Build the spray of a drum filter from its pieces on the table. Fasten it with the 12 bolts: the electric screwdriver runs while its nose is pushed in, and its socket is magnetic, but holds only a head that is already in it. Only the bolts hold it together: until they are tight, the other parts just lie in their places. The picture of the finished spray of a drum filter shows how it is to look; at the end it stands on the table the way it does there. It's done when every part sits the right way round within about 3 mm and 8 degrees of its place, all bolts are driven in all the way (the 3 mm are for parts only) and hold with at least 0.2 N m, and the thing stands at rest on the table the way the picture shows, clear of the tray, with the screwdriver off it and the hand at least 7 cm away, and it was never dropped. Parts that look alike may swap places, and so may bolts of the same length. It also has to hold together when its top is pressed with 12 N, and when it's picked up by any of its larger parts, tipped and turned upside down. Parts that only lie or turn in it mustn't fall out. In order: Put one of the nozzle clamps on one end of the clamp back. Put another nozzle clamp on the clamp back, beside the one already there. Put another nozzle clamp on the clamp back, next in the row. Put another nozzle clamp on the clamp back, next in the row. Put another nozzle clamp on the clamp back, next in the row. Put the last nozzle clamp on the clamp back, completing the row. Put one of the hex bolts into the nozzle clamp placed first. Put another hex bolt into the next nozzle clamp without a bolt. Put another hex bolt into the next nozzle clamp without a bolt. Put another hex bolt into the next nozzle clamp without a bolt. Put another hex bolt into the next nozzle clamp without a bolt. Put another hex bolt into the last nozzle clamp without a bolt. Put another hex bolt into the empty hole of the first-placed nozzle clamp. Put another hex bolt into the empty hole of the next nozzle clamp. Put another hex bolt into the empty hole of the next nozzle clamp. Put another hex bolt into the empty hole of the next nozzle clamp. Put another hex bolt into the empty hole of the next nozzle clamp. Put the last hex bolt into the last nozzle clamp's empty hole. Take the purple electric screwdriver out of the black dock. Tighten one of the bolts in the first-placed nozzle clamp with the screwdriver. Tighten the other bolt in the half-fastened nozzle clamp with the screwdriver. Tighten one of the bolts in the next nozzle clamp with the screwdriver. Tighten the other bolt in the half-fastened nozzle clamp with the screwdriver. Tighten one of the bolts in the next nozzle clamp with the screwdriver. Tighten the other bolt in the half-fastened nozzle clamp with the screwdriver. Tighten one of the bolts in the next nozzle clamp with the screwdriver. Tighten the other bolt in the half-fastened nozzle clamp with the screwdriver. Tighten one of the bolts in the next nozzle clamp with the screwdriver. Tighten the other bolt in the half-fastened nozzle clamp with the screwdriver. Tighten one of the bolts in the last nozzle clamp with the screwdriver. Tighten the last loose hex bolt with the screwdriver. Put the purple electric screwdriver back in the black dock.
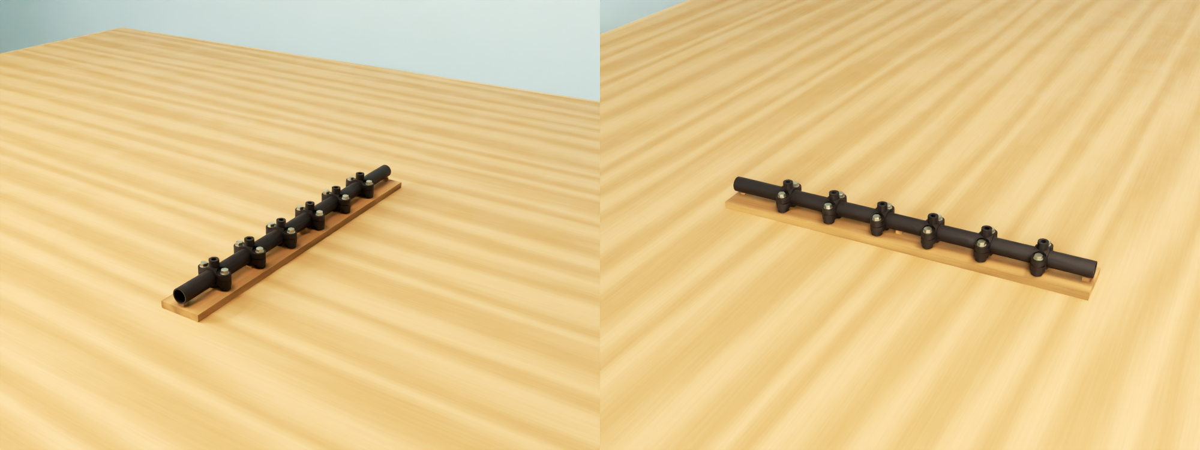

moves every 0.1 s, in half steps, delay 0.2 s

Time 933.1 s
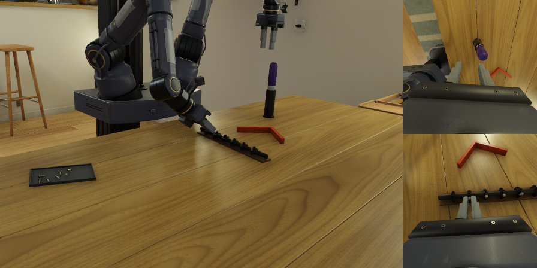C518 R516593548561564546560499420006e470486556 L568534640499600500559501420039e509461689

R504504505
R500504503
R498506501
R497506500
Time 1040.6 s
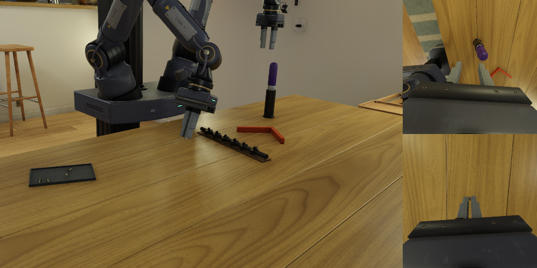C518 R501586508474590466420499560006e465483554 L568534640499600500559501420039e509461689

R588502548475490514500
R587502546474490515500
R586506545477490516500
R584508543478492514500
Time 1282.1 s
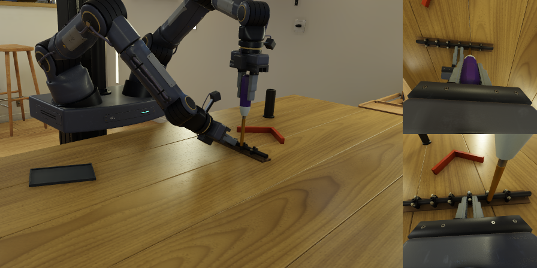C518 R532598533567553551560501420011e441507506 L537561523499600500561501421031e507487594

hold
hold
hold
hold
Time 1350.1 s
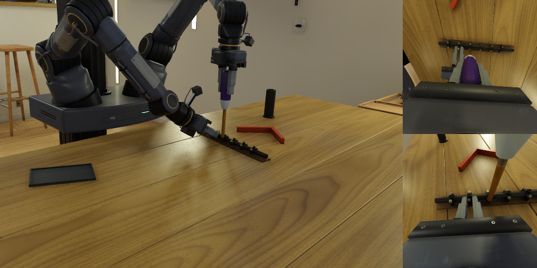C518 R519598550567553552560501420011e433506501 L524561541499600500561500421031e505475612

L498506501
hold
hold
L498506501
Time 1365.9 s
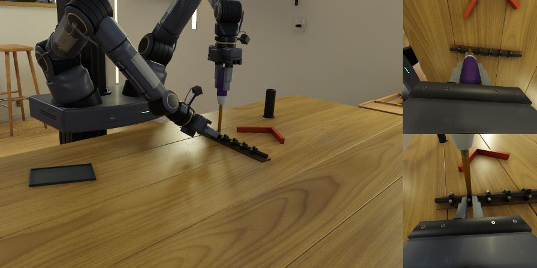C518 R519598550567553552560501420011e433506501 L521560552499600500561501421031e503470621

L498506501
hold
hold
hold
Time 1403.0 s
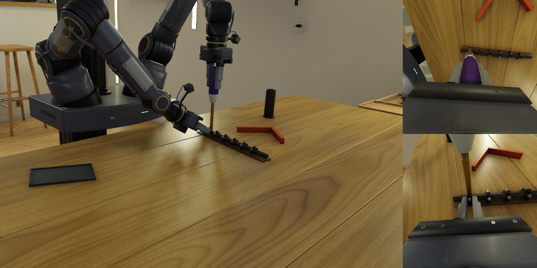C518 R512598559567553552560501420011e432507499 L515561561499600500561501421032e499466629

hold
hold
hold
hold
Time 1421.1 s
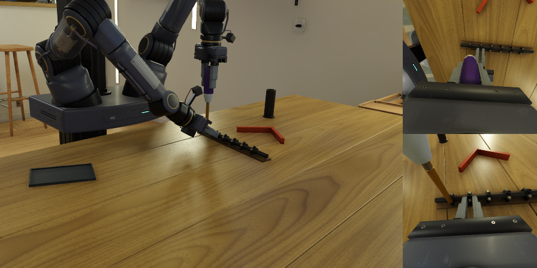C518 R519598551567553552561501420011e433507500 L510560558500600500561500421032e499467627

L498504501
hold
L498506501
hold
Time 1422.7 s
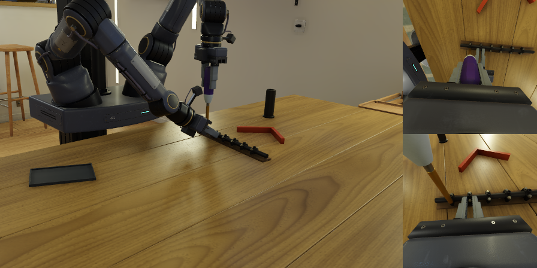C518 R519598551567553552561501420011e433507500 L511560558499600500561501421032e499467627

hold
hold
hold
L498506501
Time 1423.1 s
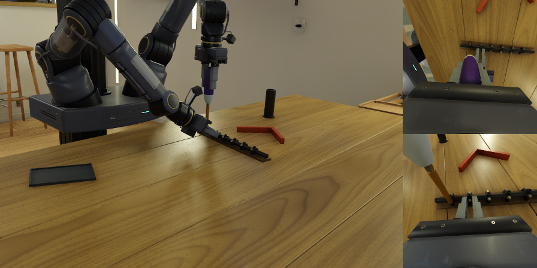C518 R519598551567553552561501420011e433507500 L511561558499600500561501421032e499467627

hold
hold
hold
hold
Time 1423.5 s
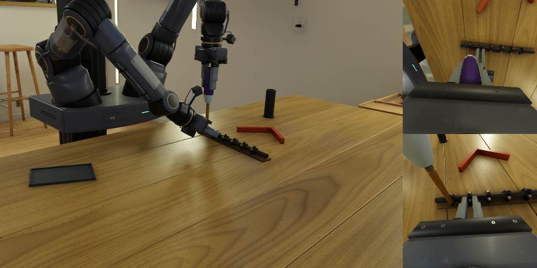C518 R519598551567553552561501420011e433507500 L511561558499600500561501421032e499467627

hold
hold
hold
hold
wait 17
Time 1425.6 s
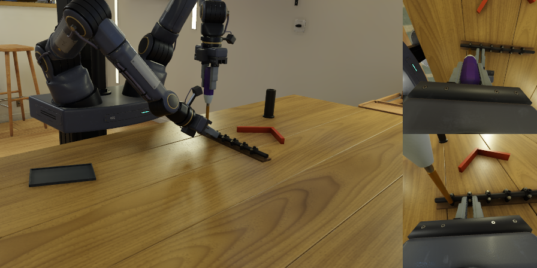C518 R519598551567553552561501420011e433507500 L511561558499600500561501421032e499467627

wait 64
L498502501
L498494501
L500482503
L500474503
R497500500 L498474501
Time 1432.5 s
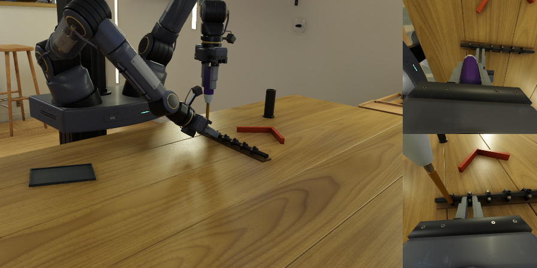C518 R519598551567553552561501420011e433507500 L511560558499600500561501421032e499467628

R497498500498502501509 L497482500
hold
R498498501500500500500
R498498501 L498496501
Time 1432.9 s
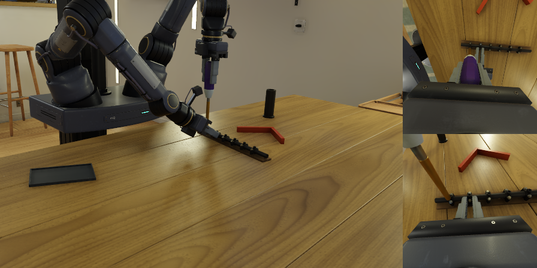C518 R519598551567553551560501420011e432507500 L511556558499600500561501421032e498466629

hold
hold
hold
hold
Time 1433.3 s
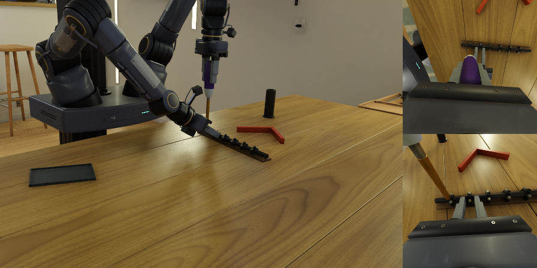C518 R519598550567553551560501420020e433507500 L511556558499600500561501421032e498466629

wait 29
R498498501
hold
hold
hold
hold
hold
R496496498 L498490501
R492494496 L497478502
R487490493500500500530 L502460506
R481486489 L512438516
R474480483 L522424528
R464474477497500502500 L528420539
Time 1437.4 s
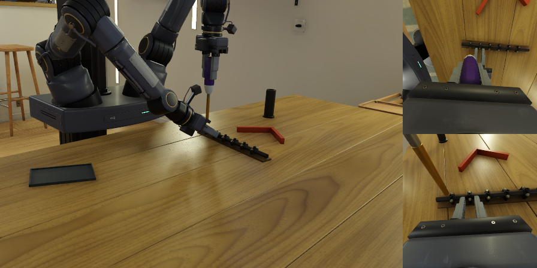C518 R517596549567553551560501420020e430504500 L512550559499600500561501421032e496465633

R453466469495500507500 L538426552
R440456458491500512500 L548442564
R431450455488500517500 L558460571
R426448454485500520500 L566472578
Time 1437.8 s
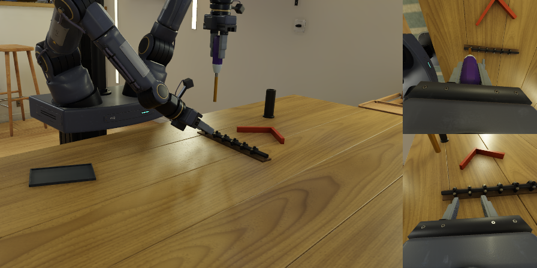C518 R508590543566557550560501420050e422491504 L519534568499600500561500420031e491463642

R425450452483498521500 L564482579
R425452450484498522500 L562488579
R426454451484500522500 L560492577
R426454451483500521500 L563494578
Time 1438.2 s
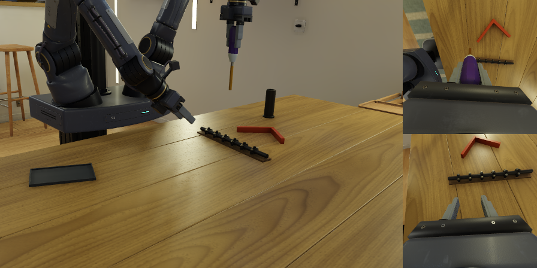C518 R492579532556571542560500420050e412473519 L533529585499600499561500420031e488462649

R425454452483500521500 L563496578
R424454448484500522500 L565496576
R425454450486500521500 L564496575
R425454450484498522500 L565500576
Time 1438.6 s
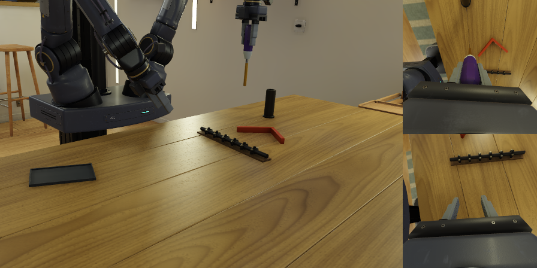C518 R476568521544584533560500420050e400464530 L548528602499600499561500420031e488463652

R426452451484498522500 L566502578
R426450451484500522500 L563502578
R426450451483500521500 L557504572
R423450451483500521500 L552508563
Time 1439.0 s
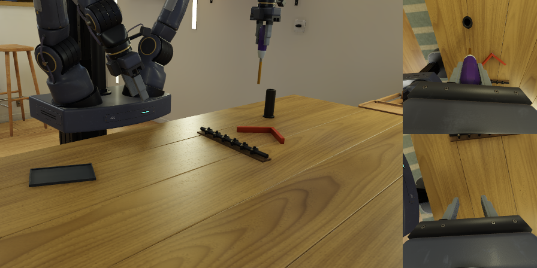C518 R459558510530593523560501420050e388460537 L563529619499600499561500420031e493465651

R422452449484500522500 L540508548
R422454449484498522500 L523506530
R423454451483498521500 L508500514
R425452452485500520500
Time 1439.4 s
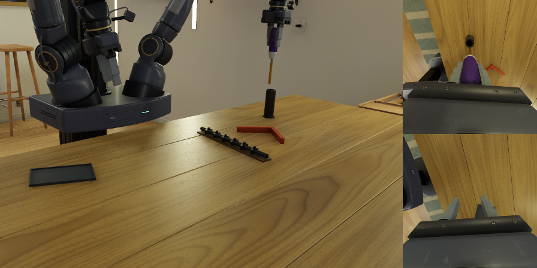C518 R443548499515598511560500420050e378460540 L574531632499600499561500420031e499467650

R430454456488500517500
R439462461491500512500
R453470469495500507500
R468480479
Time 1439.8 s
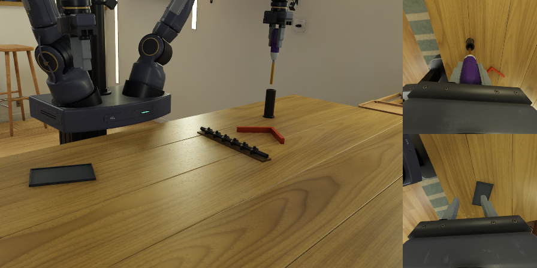C518 R427538489502600502560500420050e371461542 L574531633499600499561500420031e499468650

R481488489 L498498501
hold
hold
hold
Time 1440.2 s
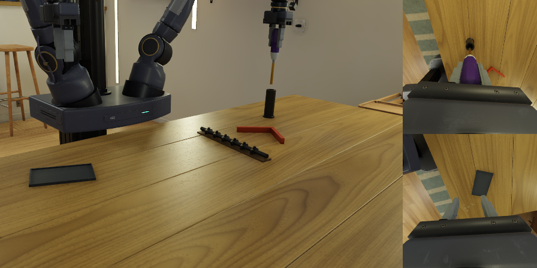C518 R421534485500600500560500420050e370461543 L574531633499600499561500420031e499468650

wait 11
L498502501
L500512503
L500536503
L500560503
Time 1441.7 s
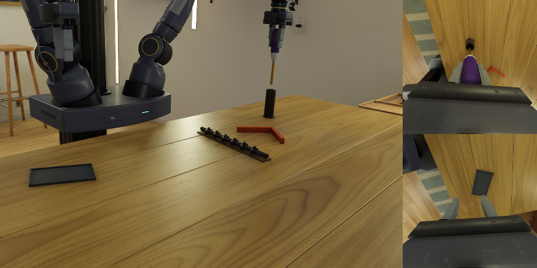C518 R421534485500600500560500420050e370461543 L574532633499600499561500421031e499468650

L500576503
L500580503
L498574501
L498558501
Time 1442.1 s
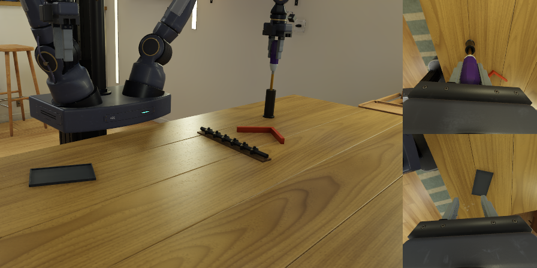C518 R422534485500600500560500420050e370461543 L575547633499600499561500421031e502470650

L498540501
L497526500
L497520500
L497516500
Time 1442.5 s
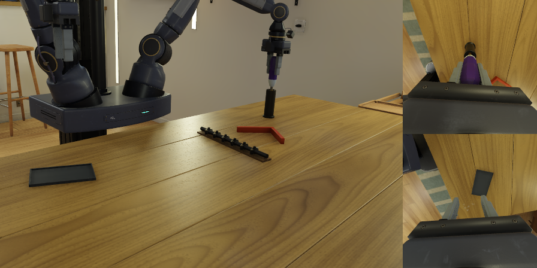C518 R422534485500600500560500420050e370461543 L575559633499600499561500421031e506471650

L496512501
L496506501
L497502502
hold
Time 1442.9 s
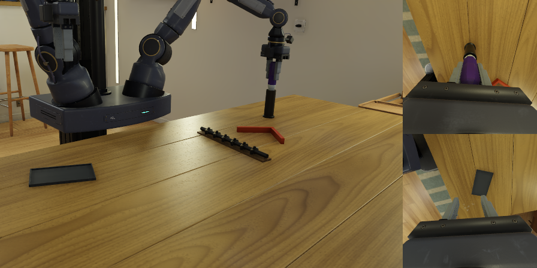C518 R422534485500600500560500420050e370461543 L575563633499600499561500421031e506472650

hold
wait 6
L497500502500500500521
hold
hold
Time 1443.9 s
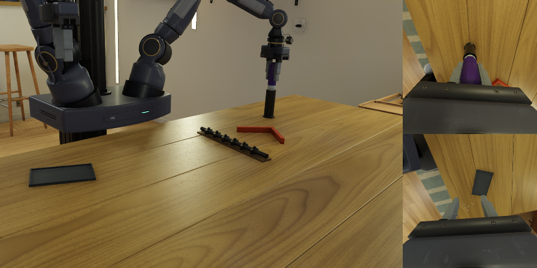C518 R421534485500600500560500420050e370461543 L575564633500600498561499421031e506472650

L498500501
hold
hold
L498496501
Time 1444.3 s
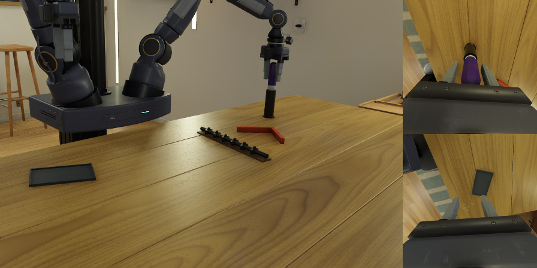C518 R422534485500600500560500420050e370461543 L575564633499600499561499421052e506472650

L498490501
L498480501
L500468500
L500458500
L497442500
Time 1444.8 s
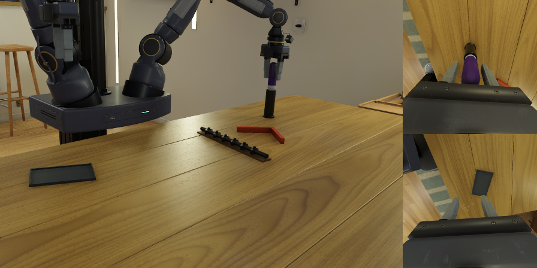C518 R421534485500600500560500420050e370461543 L575561633500600499561499421052e505471650

L497428500
L496418501
L496418501
L497438500
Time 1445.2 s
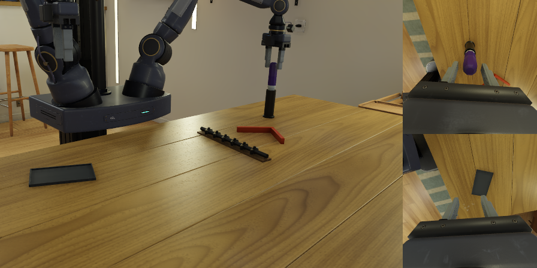C518 R421534485500600500560500420050e370461543 L575548633500600499561499421052e501469651

L498466501
L498486501
L498496501
hold
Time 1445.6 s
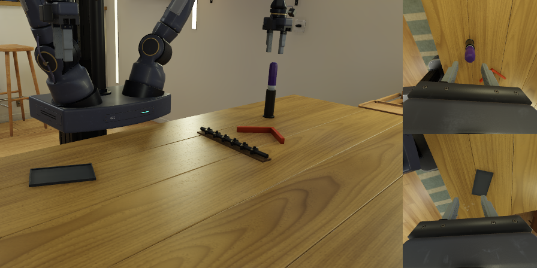C518 R421534485500600500560500420050e370461543 L575536633500600499561499421052e500468651

hold
hold
hold
hold
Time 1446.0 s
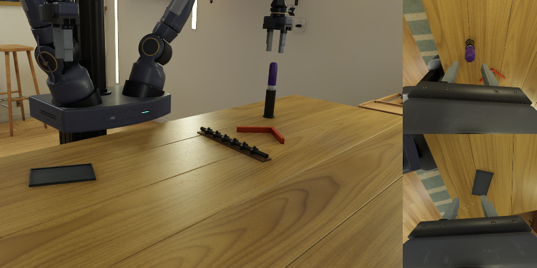C518 R421534485500600500560500420050e370461543 L575536633500600499561499420052e500468651

hold
hold
hold
hold
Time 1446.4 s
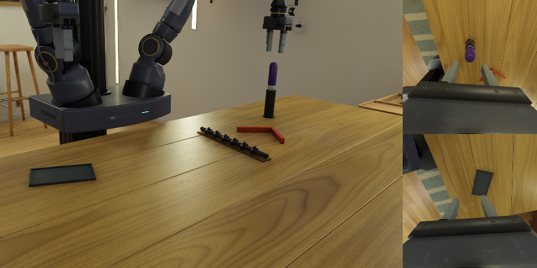C518 R421534485500600500560500420050e370461543 L575536633499600499561499421052e500468651

done
